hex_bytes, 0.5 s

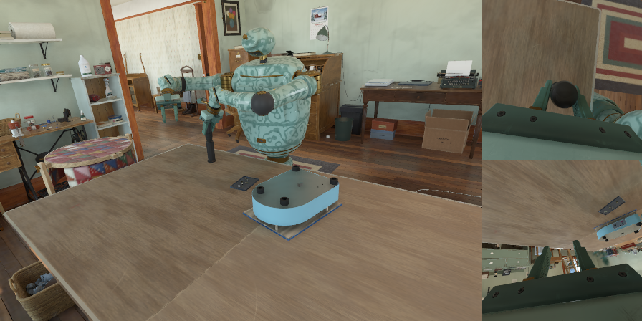R -351 273 1284, 13 71 -69, 98 0 18, 44. L -196 368 1379, -34 88 32, 69 0 72, 37. Base. Camera 535, -3 37 93, 100 8 0

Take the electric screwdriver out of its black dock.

80080080080080080099F8ED7FC63F800800800C0C800800800
